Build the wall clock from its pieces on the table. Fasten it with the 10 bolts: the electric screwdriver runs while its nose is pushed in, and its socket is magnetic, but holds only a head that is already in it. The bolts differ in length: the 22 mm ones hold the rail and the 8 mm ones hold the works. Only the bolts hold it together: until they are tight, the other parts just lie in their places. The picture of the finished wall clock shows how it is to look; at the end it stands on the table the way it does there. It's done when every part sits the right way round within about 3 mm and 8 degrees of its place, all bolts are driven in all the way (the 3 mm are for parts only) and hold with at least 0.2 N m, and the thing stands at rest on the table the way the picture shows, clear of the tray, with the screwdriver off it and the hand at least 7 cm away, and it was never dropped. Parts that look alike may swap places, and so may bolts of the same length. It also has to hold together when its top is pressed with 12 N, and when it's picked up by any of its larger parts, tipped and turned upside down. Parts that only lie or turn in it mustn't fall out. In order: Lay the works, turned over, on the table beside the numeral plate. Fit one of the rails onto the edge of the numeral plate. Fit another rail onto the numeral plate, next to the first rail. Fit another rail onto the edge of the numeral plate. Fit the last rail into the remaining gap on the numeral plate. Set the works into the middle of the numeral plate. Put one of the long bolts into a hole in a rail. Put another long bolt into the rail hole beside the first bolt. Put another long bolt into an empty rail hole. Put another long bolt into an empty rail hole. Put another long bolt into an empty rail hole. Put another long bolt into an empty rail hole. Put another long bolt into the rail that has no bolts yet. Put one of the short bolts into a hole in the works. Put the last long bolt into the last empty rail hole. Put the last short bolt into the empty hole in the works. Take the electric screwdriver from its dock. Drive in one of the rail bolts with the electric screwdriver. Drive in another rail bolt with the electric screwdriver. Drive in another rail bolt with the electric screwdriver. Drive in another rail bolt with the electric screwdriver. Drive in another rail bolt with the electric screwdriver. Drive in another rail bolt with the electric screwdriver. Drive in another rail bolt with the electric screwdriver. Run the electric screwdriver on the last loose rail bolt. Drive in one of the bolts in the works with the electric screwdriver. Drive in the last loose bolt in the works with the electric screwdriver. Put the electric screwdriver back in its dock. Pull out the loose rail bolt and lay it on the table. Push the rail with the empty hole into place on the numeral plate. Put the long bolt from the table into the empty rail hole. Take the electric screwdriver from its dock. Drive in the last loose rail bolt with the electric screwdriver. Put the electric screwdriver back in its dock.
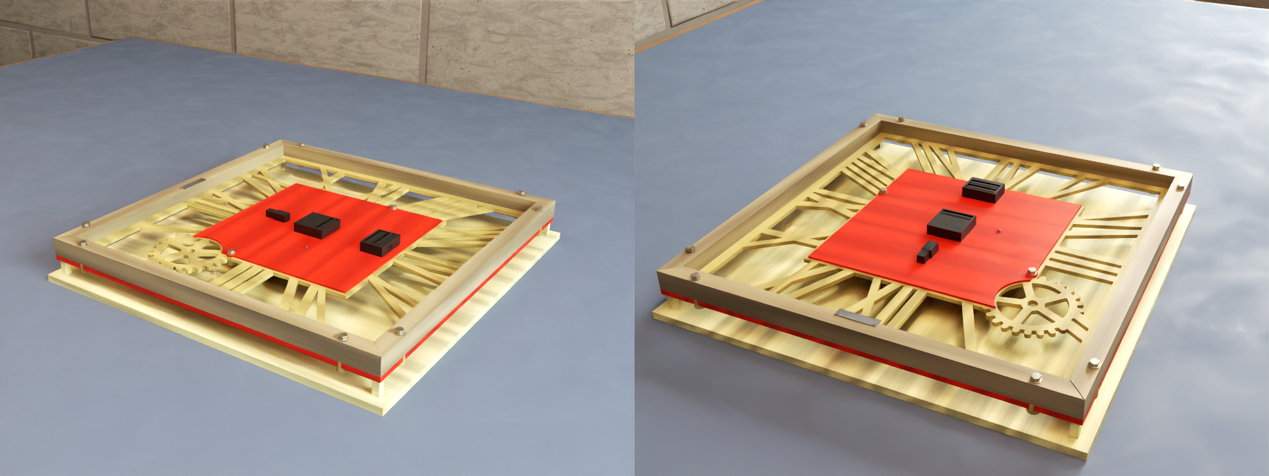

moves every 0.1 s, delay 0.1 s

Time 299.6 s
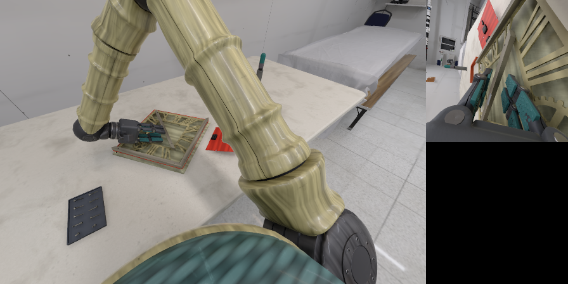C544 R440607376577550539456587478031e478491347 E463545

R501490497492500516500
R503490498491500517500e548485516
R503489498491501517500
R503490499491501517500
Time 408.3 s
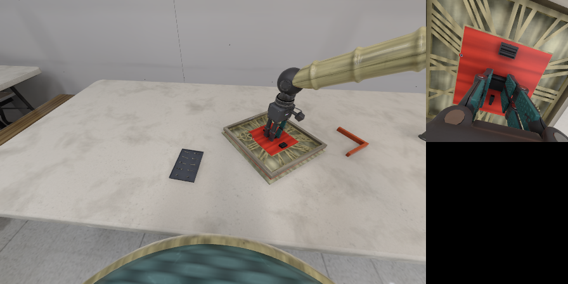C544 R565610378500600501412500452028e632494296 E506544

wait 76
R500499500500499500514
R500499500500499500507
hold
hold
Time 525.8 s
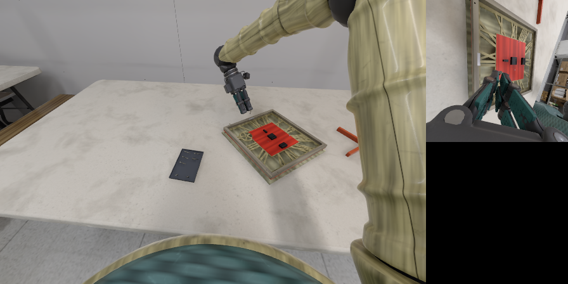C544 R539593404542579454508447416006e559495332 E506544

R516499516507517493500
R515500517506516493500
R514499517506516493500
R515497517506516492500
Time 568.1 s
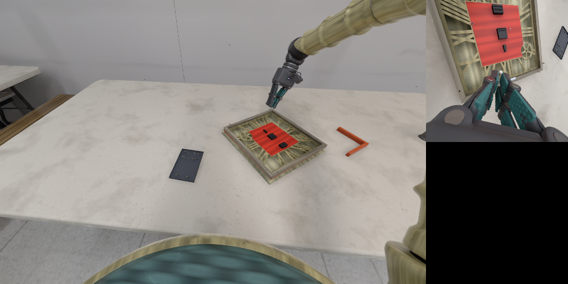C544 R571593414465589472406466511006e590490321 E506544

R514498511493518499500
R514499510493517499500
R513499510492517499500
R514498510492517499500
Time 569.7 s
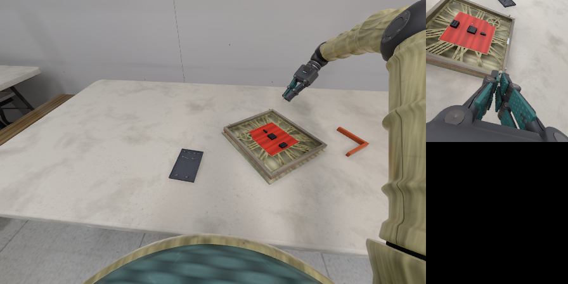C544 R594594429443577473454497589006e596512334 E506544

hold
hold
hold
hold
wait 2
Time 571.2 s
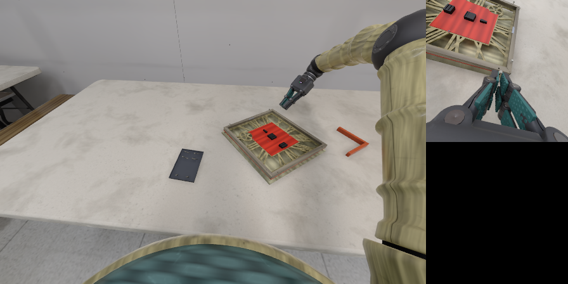C544 R594605429443577473454497589006e597516337 E506544

R499500500
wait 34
R497500498
R493501495
R491501494
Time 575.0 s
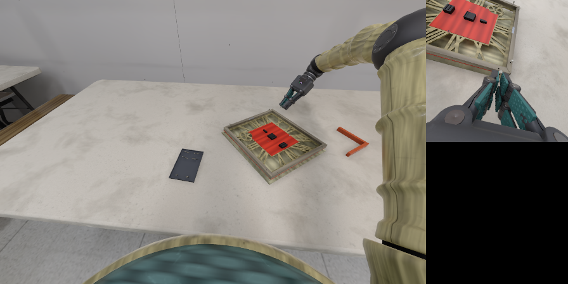C544 R593606428443577473454497589006e597515336 E506544

R491501494
R493502496
R495503498
hold
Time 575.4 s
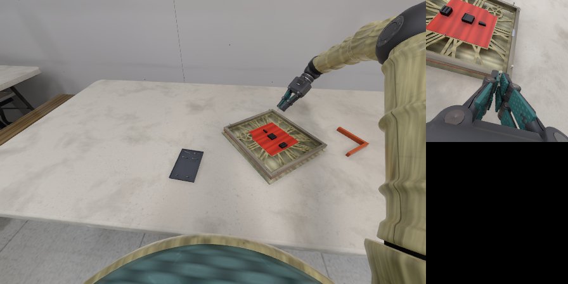C544 R590607426443577473454497589006e596513335 E506544

hold
hold
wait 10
R499500499
R498501499
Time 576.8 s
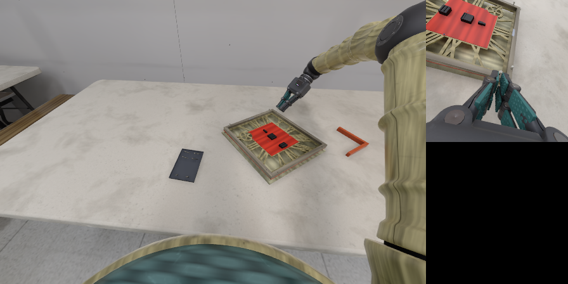C544 R590607426443577473454497589006e596513335 E506544

hold
hold
R500501500
R499501500
hold
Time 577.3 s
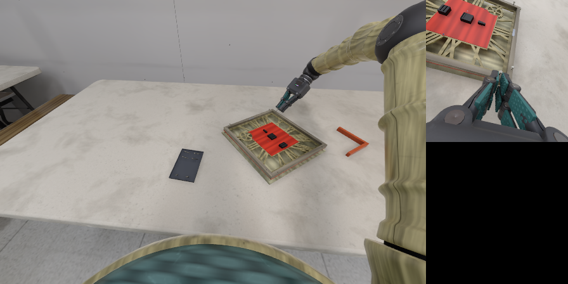C544 R590608426443577473454497589006e596513335 E506544

R499500500
R500501500
hold
hold
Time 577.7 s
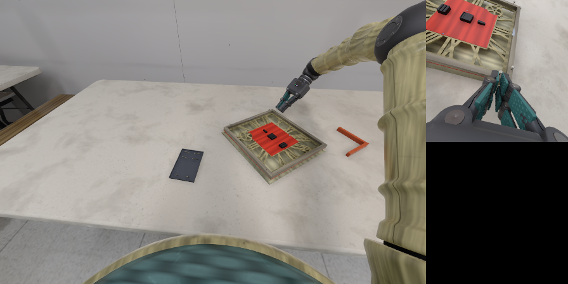C544 R589608426443577473454497589006e596513336 E506544

hold
R499500499
hold
R500501500
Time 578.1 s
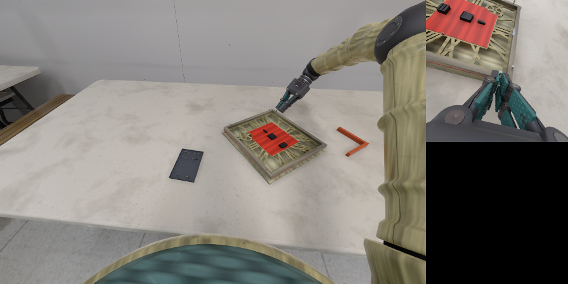C544 R589609426443577473454497589006e596513336 E506544

R500501500
R500502500
R499502500
R499503500
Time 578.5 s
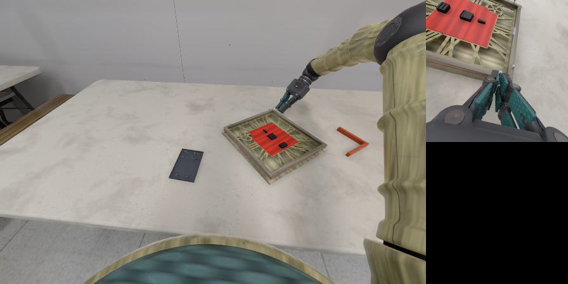C544 R589609426443577473454497589006e596514336 E506544

R500503500
R500503500
hold
hold
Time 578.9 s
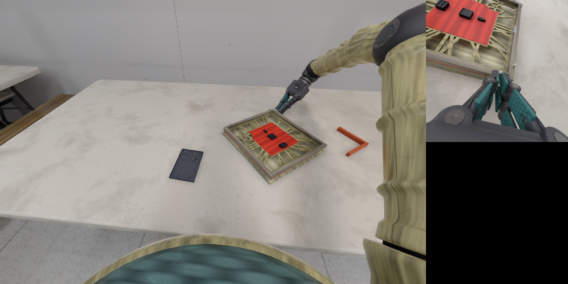C544 R589611426443577473454497589006e596515336 E506544

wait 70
R499500500500500500515
R500500500500500500506
hold
hold
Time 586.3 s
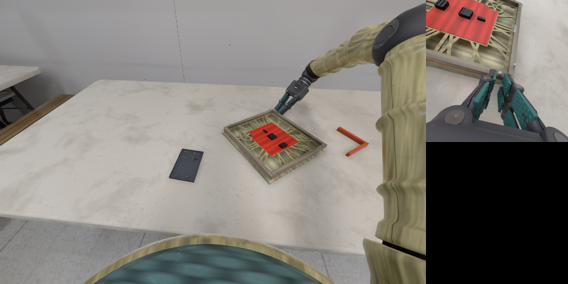C544 R589611426443577473454497589011e596515336 E506544

R499499500
R499491500
R499481500
R497469499500500499500
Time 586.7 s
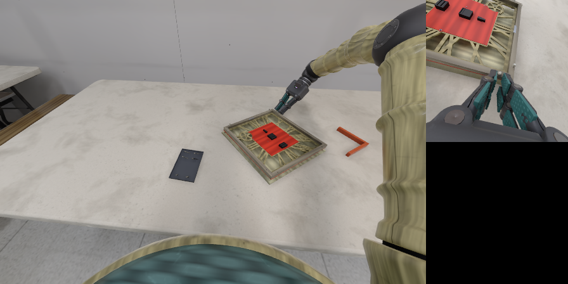C544 R589608426443577473454497589012e595513335 E506544

R495462498499500498500
R495472498e505486490
R498489499e520497491
Re527506492
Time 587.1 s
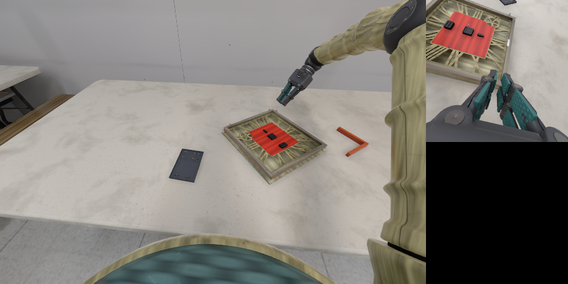C544 R588596426444578473454498589013e598508332 E506544

Re527509492
Re527510492
Re526510492
Re526512493
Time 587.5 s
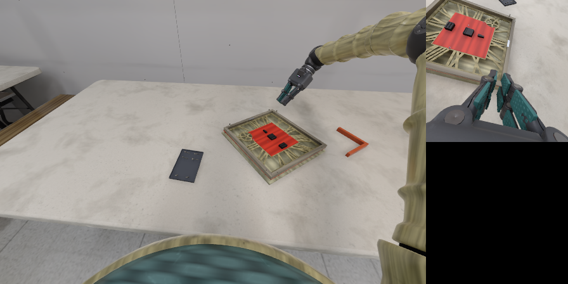C544 R588597426444578472454498589013e608512329 E506544

Re530516492
Re527516492
Re522516494
Re524519494
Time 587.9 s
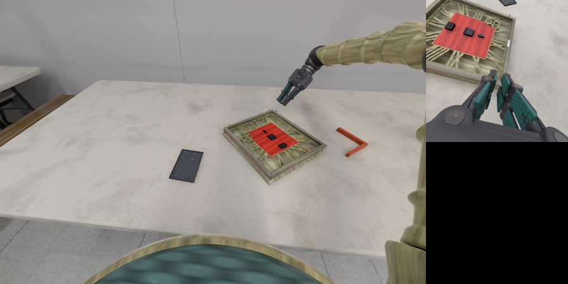C544 R588597426444578472454498589013e619518326 E506544

Re523520494
Re520519495
Re518520496
Re517521496
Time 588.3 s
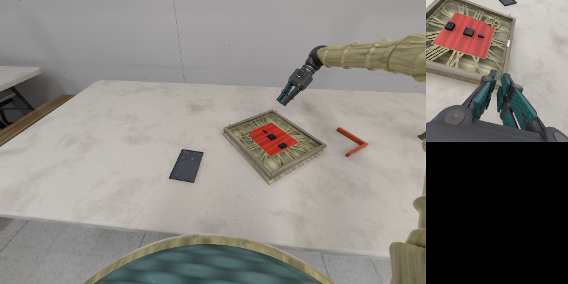C544 R588597426444578472454498589012e627527324 E506544

Re516522497
Re515522497
Re513522497
Re512523498
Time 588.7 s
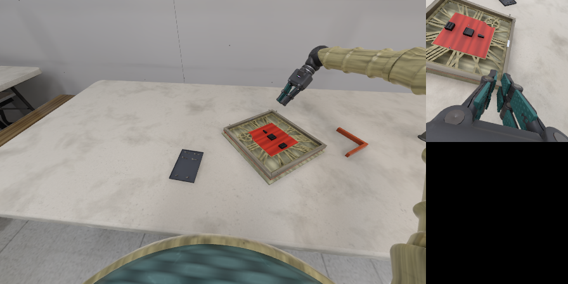C544 R588597426444578472454498589013e634536323 E506544

Re511524498
Re510524499
R497499498500501499500e509522498
R485497488500502493500
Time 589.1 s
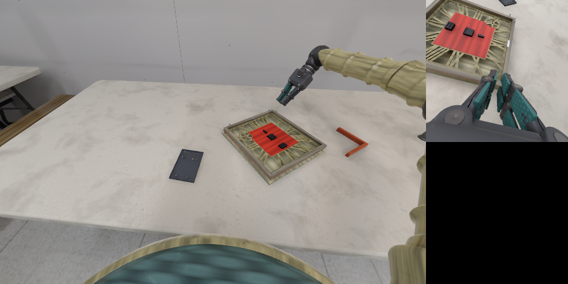C544 R588597426444578473454498589013e638546322 E506544

R469495477500503487500e507482488
R458492470500504483500
R457495468500504482500
R457498469500504483500e492469494
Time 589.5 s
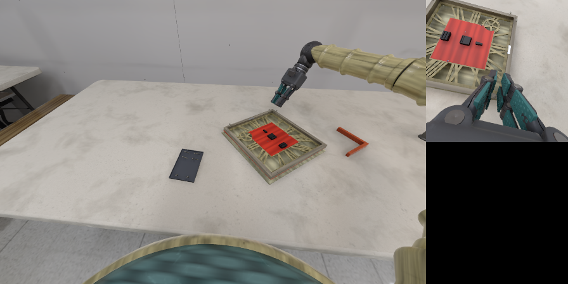C544 R574595416459588475459507591013e639534318 E506544

R456500470500505483500
R456501470501505482500e481470502
R456500469501505482500
R456500468501505483500
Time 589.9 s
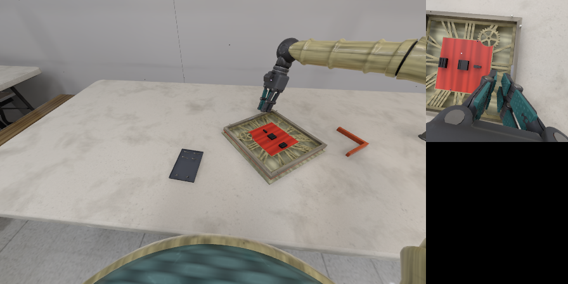C544 R556595403483596478469516594013e631521318 E506544

R457499468502505483500e467467506
R457498469503505483500
R457498469503505483500e456467509
R456497471503505483500
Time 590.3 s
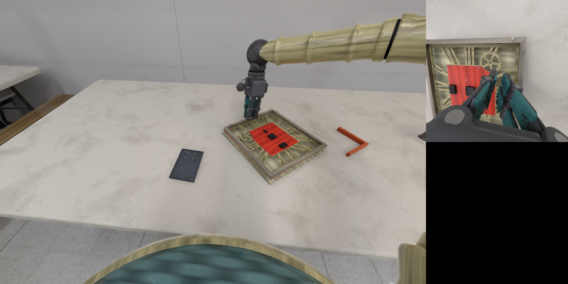C544 R537595390506598481482519596013e615506321 E506544

R455497472503505483500e443470509
R456497472503505483500
R457497471504505483500e437474506
R457497471505505483500
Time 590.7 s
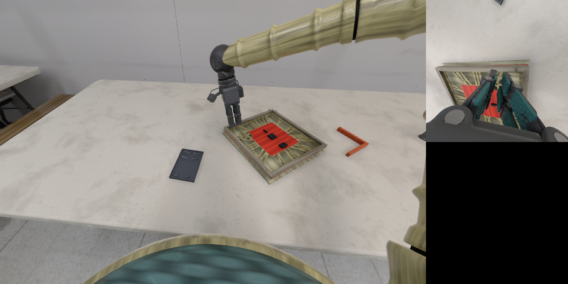C544 R518594377530594485494518598013e589493324 E506544

R457499470505505483500e431480502
R457498470505505483500
R457497471506504483500e428486495
R457497471506504484500
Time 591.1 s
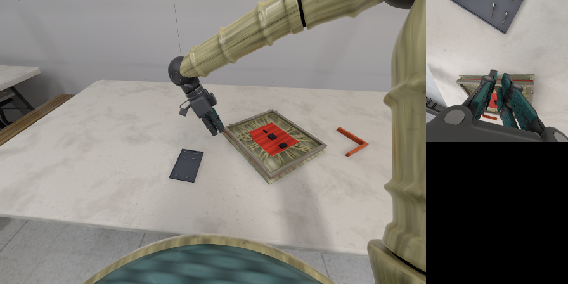C544 R499593365553584489505510599012e558485324 E506544

R459498472506504485500
R468502477504503488500e437493486
R477507483503502491500e447494484
R488510492
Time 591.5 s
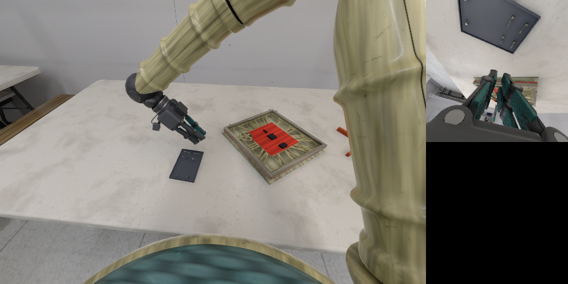C544 R483593354569572491511501599013e531482318 E506544

R495510497501500499500
R500516500500500500500
R500524500
R500526500e493512509
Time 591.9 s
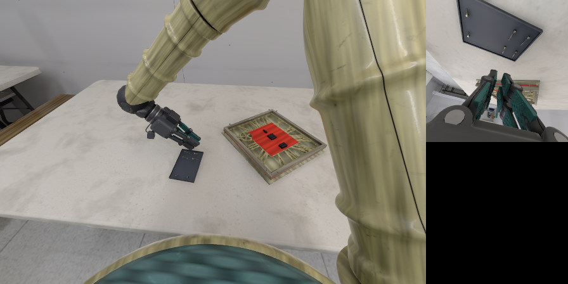C544 R481599353570570492512500599013e525484319 E506544

R501522500
R501513500
hold
R500500500
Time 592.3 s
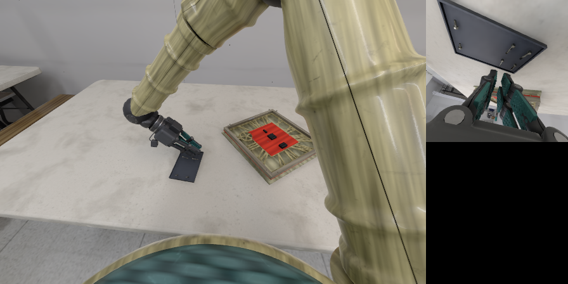C544 R481607353571570492512500599012e523487321 E506544

hold
hold
hold
hold
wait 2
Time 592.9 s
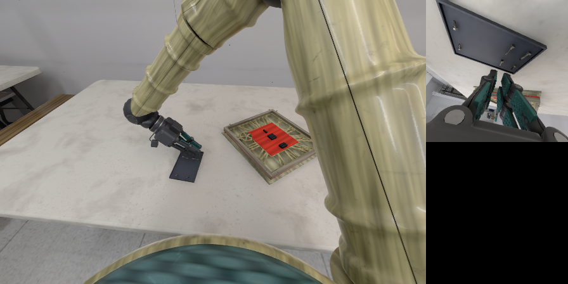C544 R481607353570571492512500599013e523487321 E506544

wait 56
R500502500
R500508500
R500512500e497507506
R499512500
R499510499
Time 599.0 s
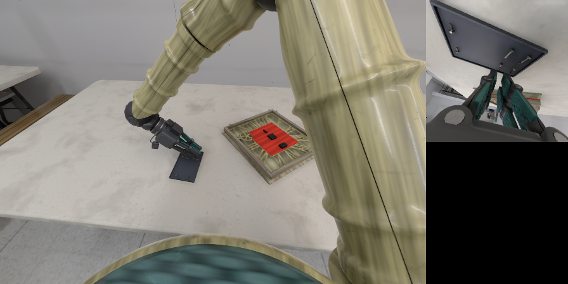C544 R481611353570571492512500599013e522490323 E506544

R499508499
R499505499
R500502500
hold
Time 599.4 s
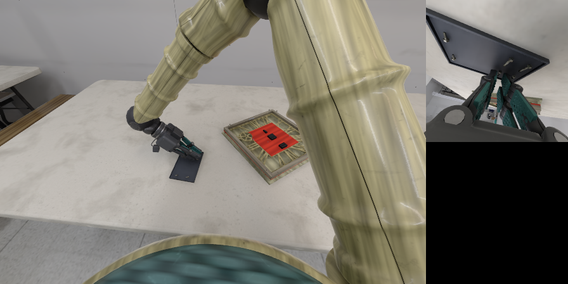C544 R481614353570571492512500599012e521491324 E506544

R500500500
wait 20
R500500500500500500494
R500500500500500500494
R500500500500500500492
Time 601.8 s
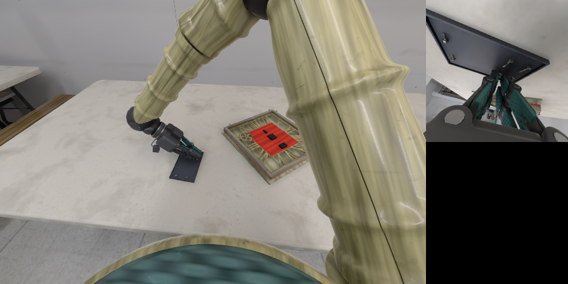C544 R481614353570571492512500599007e521491324 E506544

hold
hold
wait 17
R500497500e503500500
R500487500
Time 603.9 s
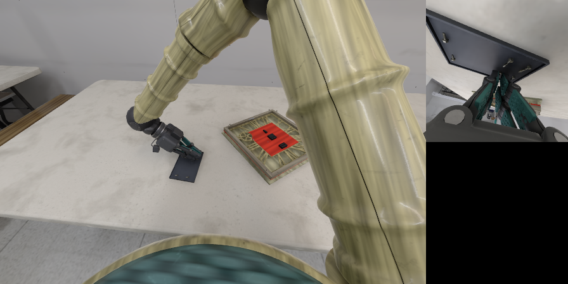C544 R481614353570571492512500599006e521491324 E506544

R503476501500499501500e513487493
R512467502499499504500
R526467504497499507500e546478492
R539478505495498511500e552475487
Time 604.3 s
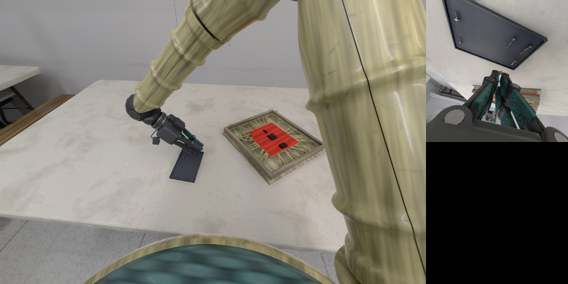C544 R486601354566574492510502599006e533483320 E506544

R547490506494497513500e546471477
R549495506494497514500e552476479
R550495507495496515500
R554497509495496516500e581499494
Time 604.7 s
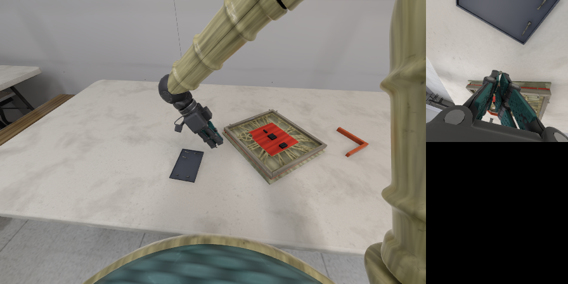C544 R507598356550586488503512599006e558473312 E506544

R554498510495496515500e586507495
R552498511495496515500
R551498511495496515500e580517488
R552498511496496515500e579522485
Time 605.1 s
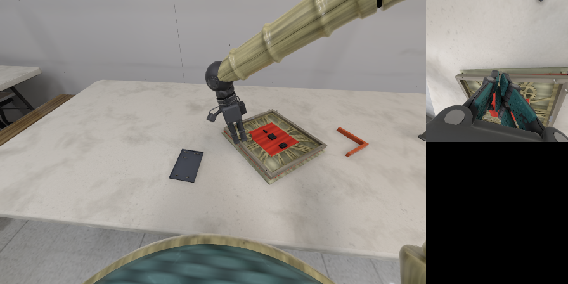C544 R530597360529594484494518598006e594478308 E506544

R552498510496496514500e577525481
R550496509497495514500
R548495508497495515500e567529475
R548495507497495515500
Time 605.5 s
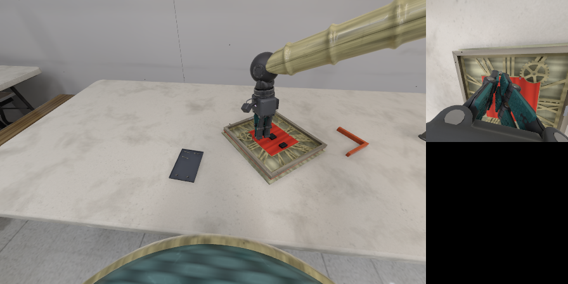C544 R552596364508598481482520596006e625490298 E506544

R549497508497496515500e558536474
R549496508498496515500
R550496508498495515500e548538473
R549496506498495515500
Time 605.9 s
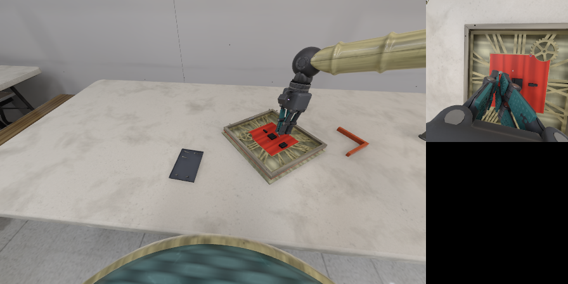C544 R574594367486597478471517594006e648505285 E506544

R550497506498496515500e538537475
R551496506499496515500
R552497507499495515500
R551498508499495515500e522532484
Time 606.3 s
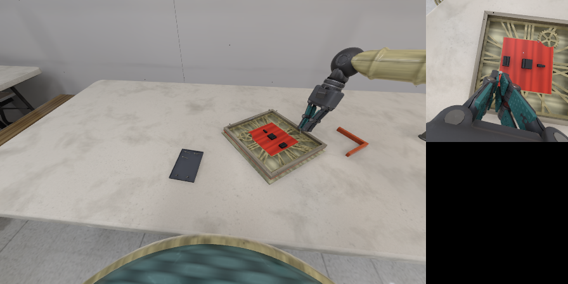C544 R596593370465591475462510592006e662520275 E506544

R549498509500496515500
R548497508500497515500
R543497506500497514500
R532501505500497510500e507518499
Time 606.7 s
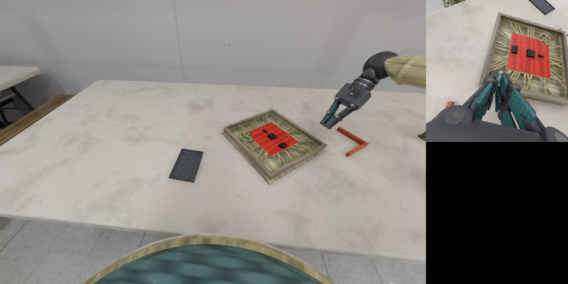C544 R617591372447581473456500590006e669531270 E506544

R520506504500498506500
R509508503500499503500
R502509501
R500517501
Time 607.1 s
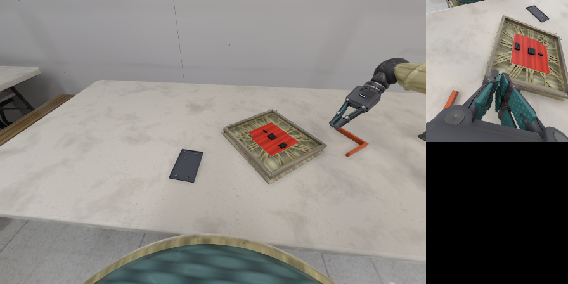C544 R623595374442577472454497589006e670536271 E506544

R500525501
R500526500
R499519499
R499509499
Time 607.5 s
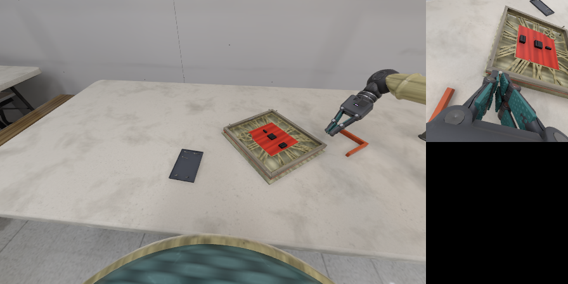C544 R623605374442577472454498589006e670538272 E506544

R499502500
hold
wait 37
R498500499
R495500498
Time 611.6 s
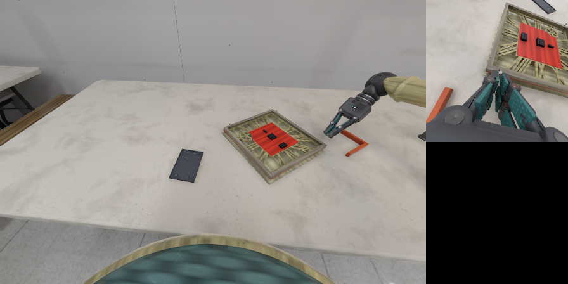C544 R623606374443577472454497589006e670538272 E506544

R492500496
R491500495
R492501495
R494503497
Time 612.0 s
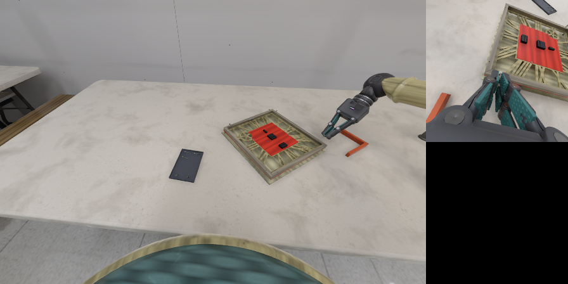C544 R620606372443577472454497589006e671538271 E506544

R496503499
hold
hold
hold
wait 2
